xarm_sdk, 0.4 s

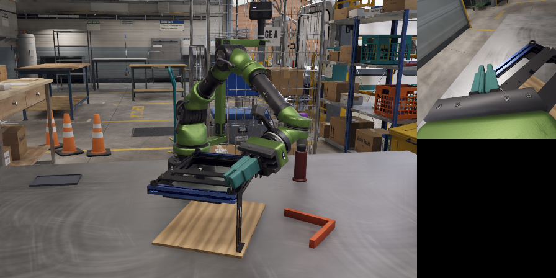R 435 -401 169, -21 -90 -38, -97 23 -1, 6. Camera 859 -1052 431, -58 78 -22, 80 60 0
arm.set_servo_cartesian([435.1, -400.7, 169.2, -178.8, -67.4, -104.2])
arm.set_gripper_position(54)

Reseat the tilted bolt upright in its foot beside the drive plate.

arm.set_servo_cartesian([435.4, -401.2, 168.2, -179.2, -67.2, -103.9])
arm.set_gripper_position(3)
